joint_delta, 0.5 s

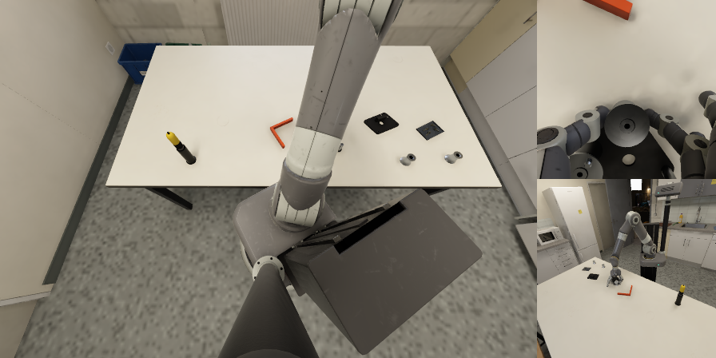R joints 42 27 -14 128 32 27 -24, 354 -341 30, 20 -1 -98, 29 -96 7, 41, tips 0 -33 175, 30 99 174, 0 31 178, -30 99 174. Torso joints 680. Base. Head -30 68. Camera -11 128 764, 32 -19 -93, -50 -87 0

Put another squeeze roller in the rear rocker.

R497497497500496504503515t500492501i500525483m500508500r500524484 B500500500
